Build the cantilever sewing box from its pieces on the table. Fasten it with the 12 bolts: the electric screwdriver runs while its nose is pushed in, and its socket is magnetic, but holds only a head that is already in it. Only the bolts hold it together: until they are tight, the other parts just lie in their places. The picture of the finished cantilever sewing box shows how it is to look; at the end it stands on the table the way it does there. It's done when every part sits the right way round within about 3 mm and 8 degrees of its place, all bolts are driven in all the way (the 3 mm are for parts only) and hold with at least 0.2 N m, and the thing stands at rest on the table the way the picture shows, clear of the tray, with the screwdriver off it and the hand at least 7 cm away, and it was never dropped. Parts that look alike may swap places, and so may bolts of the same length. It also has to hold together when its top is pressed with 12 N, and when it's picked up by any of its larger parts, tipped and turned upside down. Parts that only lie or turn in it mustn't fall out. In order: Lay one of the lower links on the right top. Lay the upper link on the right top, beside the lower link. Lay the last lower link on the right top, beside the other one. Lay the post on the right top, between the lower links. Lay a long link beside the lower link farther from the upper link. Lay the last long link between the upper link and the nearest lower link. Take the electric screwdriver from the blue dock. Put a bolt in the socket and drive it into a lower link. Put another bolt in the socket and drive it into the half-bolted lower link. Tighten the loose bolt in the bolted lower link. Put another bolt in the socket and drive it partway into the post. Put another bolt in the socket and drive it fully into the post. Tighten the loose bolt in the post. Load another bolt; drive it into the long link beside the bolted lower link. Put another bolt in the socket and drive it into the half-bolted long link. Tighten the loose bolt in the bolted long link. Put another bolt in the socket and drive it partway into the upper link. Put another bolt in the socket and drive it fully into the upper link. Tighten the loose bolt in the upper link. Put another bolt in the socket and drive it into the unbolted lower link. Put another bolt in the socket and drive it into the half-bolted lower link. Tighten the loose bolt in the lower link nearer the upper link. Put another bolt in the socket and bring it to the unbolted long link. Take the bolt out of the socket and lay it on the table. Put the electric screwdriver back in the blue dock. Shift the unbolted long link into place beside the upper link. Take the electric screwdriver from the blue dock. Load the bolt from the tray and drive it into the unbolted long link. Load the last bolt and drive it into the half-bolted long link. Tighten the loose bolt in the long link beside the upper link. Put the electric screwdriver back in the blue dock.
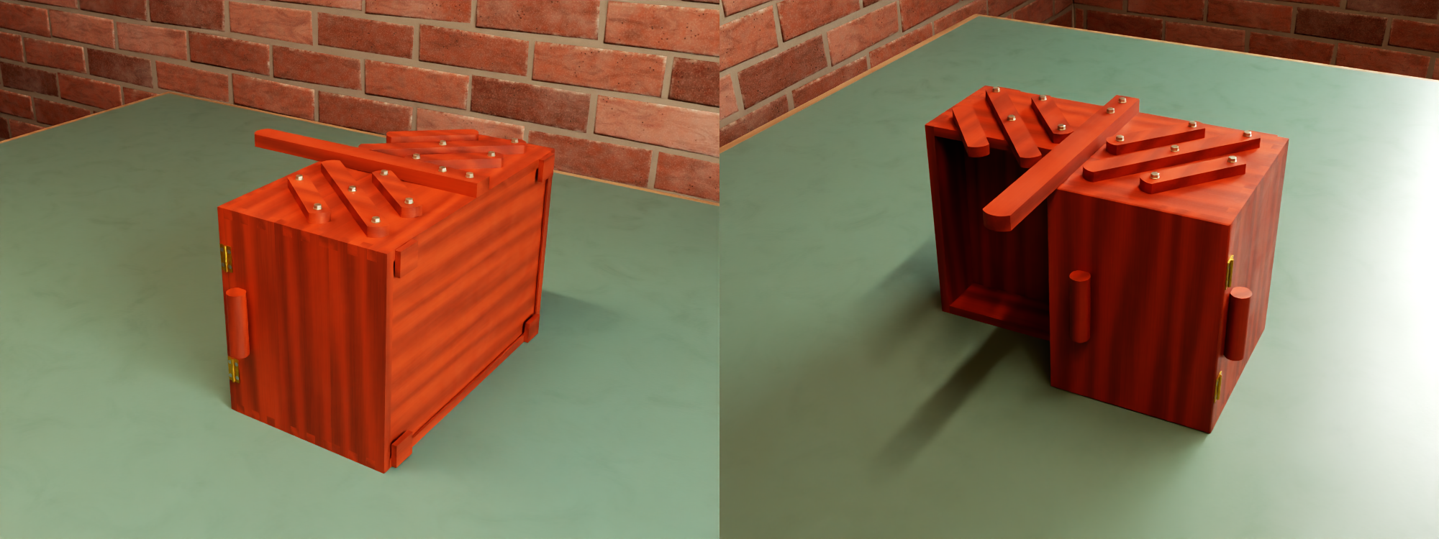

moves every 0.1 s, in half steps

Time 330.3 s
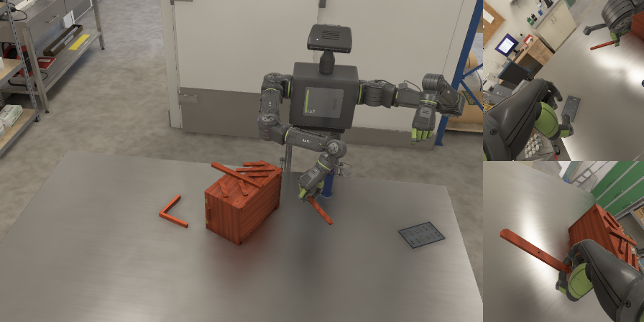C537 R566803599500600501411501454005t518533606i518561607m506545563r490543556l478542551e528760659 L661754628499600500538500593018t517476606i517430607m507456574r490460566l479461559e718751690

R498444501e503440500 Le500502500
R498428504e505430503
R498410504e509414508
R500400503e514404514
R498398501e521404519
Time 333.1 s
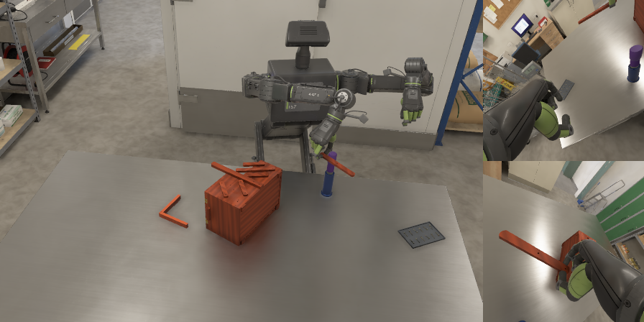C537 R576760610500600501427501431005t517533606i518561607m506545563r490543556l478542551e527724666 L659755664499600500511500599018t517476606i517430607m507456574r490460566l479461559e697751738

B478439578
B478438579
B477438579
B478440576
B479443573
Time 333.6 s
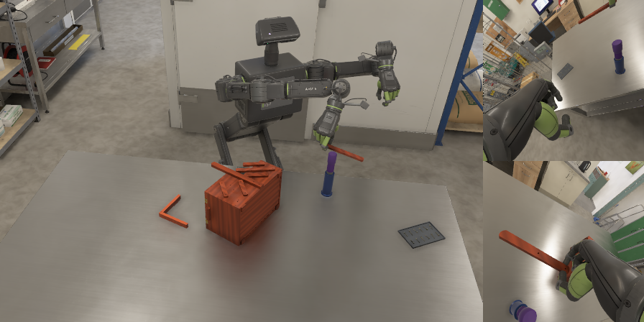C537 R581760625500600501450501413005t517533606i518561607m506545563r490543556l478542551e520724664 L646754701500600499482501598018t517476606i517430607m507456574r490460566l479461559e660751782

B480448567
B482452561
B484459553
B487466544
B489473534
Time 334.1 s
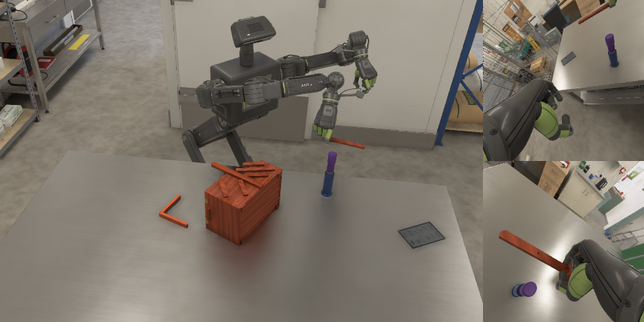C537 R583760636500600501471501404005t517533606i518561607m506545563r490543556l478542551e515724661 L630754724500600499461501592018t517476606i517430607m507456574r490460566l479461559e626751808

B492482524
B496490513
hold
hold
hold
